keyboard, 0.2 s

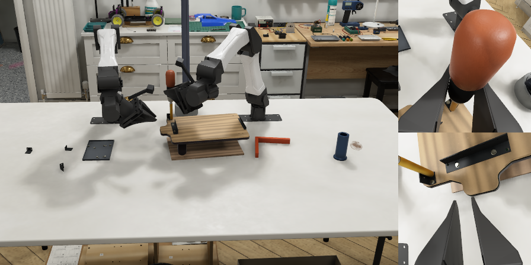R -160 705 1549, 61 72 32, 15 29 -94, 17. L -108 632 1628, -74 43 51, 56 -3 83, 29. Camera 835, 0 44 90, 100 0 0

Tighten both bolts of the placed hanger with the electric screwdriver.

L> d1 r3 s1 x10
